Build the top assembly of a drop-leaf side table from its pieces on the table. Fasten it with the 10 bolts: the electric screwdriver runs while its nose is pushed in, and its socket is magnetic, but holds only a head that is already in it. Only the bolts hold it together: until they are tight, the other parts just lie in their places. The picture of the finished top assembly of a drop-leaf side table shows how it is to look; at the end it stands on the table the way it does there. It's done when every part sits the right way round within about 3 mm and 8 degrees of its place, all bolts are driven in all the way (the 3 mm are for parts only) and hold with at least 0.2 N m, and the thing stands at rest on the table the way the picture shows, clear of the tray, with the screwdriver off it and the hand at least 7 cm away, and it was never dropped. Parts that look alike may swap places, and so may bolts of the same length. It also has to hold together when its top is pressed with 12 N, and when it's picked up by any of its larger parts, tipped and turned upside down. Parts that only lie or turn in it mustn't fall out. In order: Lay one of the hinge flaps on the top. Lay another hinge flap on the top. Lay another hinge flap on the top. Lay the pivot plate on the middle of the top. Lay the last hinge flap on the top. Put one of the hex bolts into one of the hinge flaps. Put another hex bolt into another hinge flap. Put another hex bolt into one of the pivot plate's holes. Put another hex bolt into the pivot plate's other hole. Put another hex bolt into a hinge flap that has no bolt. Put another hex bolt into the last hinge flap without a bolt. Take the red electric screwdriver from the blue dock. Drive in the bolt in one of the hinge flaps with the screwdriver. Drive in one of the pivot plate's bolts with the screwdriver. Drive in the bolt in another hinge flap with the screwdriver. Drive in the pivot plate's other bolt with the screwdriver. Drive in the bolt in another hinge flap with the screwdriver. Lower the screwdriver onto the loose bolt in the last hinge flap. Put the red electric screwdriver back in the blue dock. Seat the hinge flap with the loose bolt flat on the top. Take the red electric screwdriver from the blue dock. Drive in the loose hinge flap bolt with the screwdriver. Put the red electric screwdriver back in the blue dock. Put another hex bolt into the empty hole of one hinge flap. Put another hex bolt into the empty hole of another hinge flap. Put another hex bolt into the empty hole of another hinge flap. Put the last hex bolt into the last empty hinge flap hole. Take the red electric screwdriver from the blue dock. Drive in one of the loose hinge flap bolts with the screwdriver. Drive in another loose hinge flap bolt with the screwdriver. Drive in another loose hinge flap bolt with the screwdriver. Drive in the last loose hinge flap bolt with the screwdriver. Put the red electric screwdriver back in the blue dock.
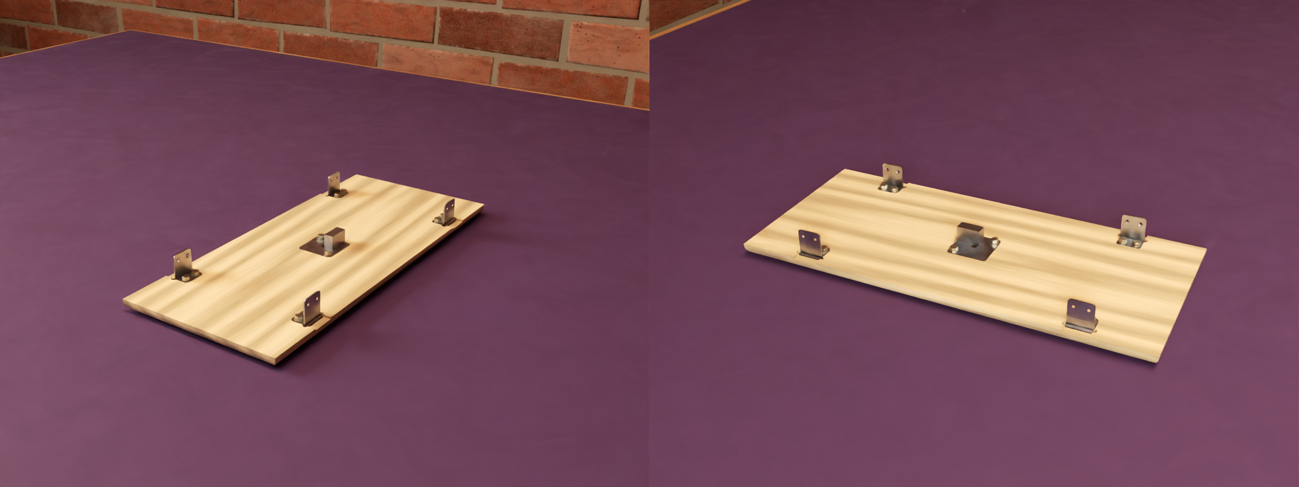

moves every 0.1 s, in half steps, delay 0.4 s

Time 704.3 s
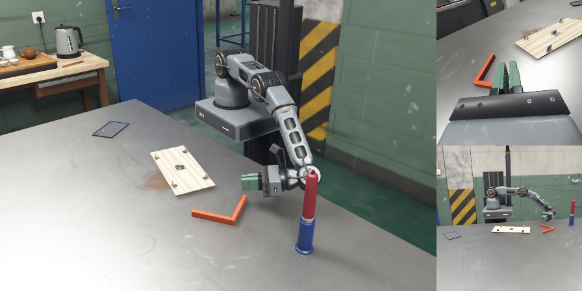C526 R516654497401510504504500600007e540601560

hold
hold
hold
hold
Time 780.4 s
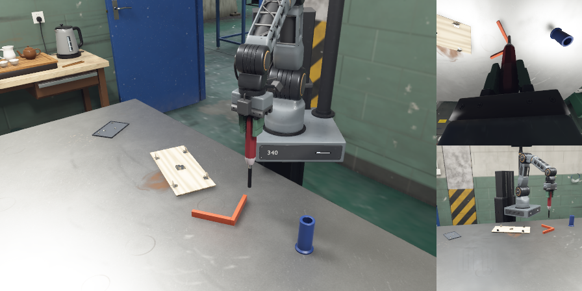C526 R517606492500600500579500439029e552522562

R436516577500522500500
R438512576500524500500
R440510575502522501500
R441510570502520501500
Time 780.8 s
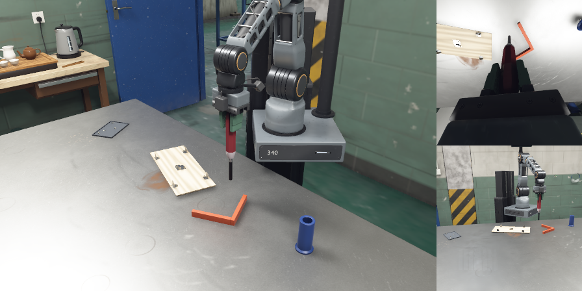C526 R504611509500600500568500426029e552521566

R447512560503518500500
R462508542502512501500
R478504523500506500500
R492500509500502500500
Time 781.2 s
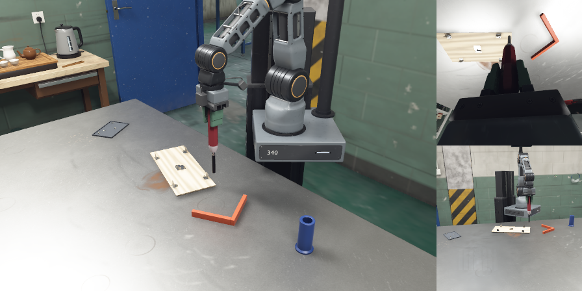C526 R492614524500600499556500417029e551521567

R497498500
hold
hold
hold
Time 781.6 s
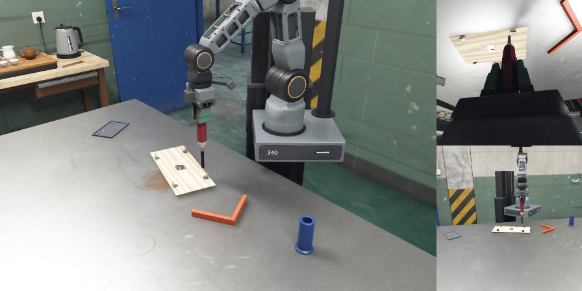C526 R484616534500600500548500412029e548522567

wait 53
R498500499
R495502493
R493506486
R491510479
R491516479
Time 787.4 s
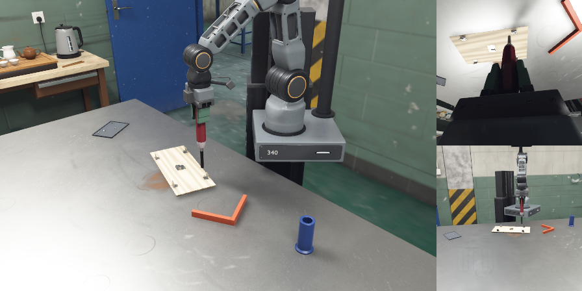C526 R484616533500600500548500412029e547522567

R494522485
R500522494
R503514500
hold
